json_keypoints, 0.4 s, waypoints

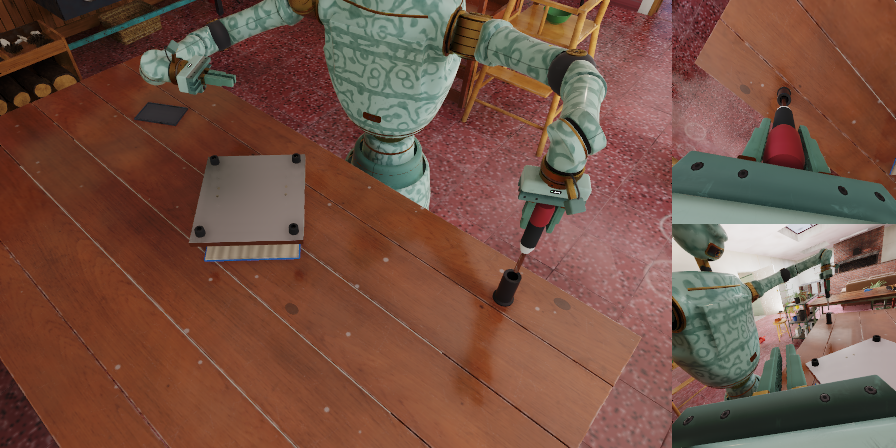R 438 -284 273, -26 96 -5, 97 26 0, 8. L 556 537 263, 0 0 -100, 25 -97 0, 37. Base. Camera 1302 508 972, -59 -33 -74, -48 88 -1
{"right": {"points": [468.9, -399.9, 278.6, 424.1, -287.9, 273.0, 451.0, -280.6, 273.0]}, "left": {"points": [555.6, 537.6, 383.4, 563.2, 509.5, 263.5, 549.0, 565.0, 263.3]}, "base": [0.0, 0.0, 0.000]}

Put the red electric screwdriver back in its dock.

{"right": {"points": [468.2, -399.7, 278.9, 423.1, -287.8, 272.8, 451.0, -280.2, 272.9]}, "left": {"points": [553.4, 535.9, 377.2, 557.0, 526.2, 257.2, 551.8, 545.5, 257.2]}, "base": [-0.2, 0.2, 0.001]}
